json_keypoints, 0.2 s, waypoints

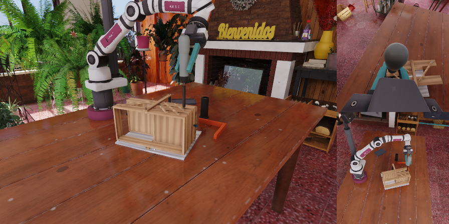R 524 35 297, 18 -61 -77, -97 -26 -2, 29. Camera 954 -446 395, -67 65 -36, 69 72 -1
{"arm": {"points": [503.1, 107.8, 389.1, 548.2, 40.9, 296.9, 500.5, 28.1, 296.1]}}

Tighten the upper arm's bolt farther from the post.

{"arm": {"points": [502.6, 104.9, 384.9, 532.3, 33.6, 292.5, 512.7, 28.4, 292.5]}}
